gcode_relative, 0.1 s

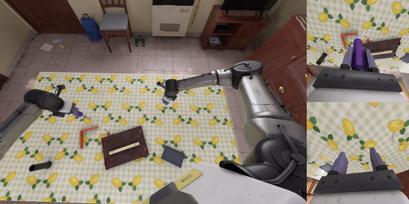R 422 -260 159, 0 0 -100, 43 -90 0, 60. L 570 281 297, 1 -1 -100, -52 -85 0, 29. Base. Camera 209 -27 874, 32 -17 -93, -48 -88 0

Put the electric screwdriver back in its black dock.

T2 G91 G1 X-2.1 Y4.5 Z1.0 A0.0 B0.0 C0.0 S0.0
